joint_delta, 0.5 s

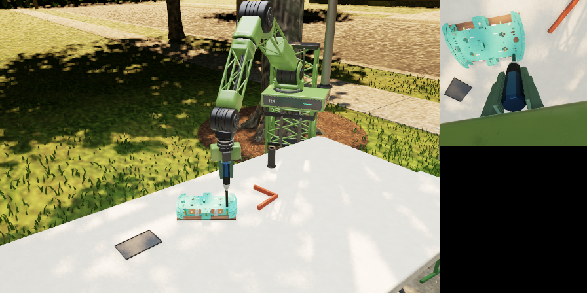R joints 2 56 85 0 41 -30, 978 -39 946, -1 0 -100, -46 89 1, 28. Torso joints 786. Base. Camera 2141 420 1641, -84 -35 -41, -37 93 -2

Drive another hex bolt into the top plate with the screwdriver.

R501499502501494499487
